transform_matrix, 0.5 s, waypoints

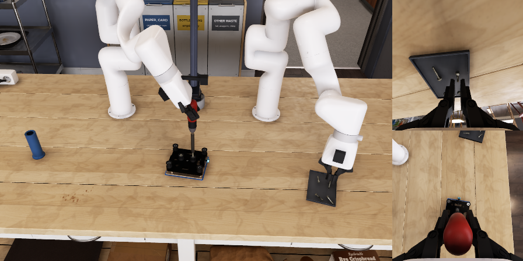R 412 16 264, 1 50 -87, 100 0 0, 34. L 490 505 47, 24 -10 -97, 39 92 0, 10. Camera 1351 71 936, -78 -4 -63, -4 100 -1
right matrix: 0.000 1.000 0.005 0.412 0.866 -0.003 0.500 0.016 0.500 0.004 -0.866 0.264; gripper: 0.034
left matrix: -0.888 0.391 0.242 0.490 0.378 0.920 -0.099 0.505 -0.261 0.004 -0.965 0.047; gripper: 0.010

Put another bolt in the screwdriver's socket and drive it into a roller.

right matrix: -0.001 1.000 0.005 0.411 0.866 -0.002 0.501 0.016 0.501 0.005 -0.866 0.253; gripper: 0.000
